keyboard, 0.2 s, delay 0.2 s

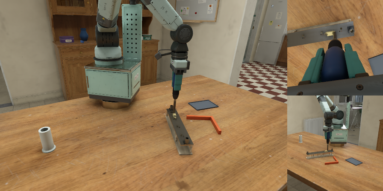R 151 276 749, 0 100 0, -7 0 100, 36. Camera 472, 1 40 92, 100 -2 0

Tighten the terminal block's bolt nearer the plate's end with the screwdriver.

> s1 x36
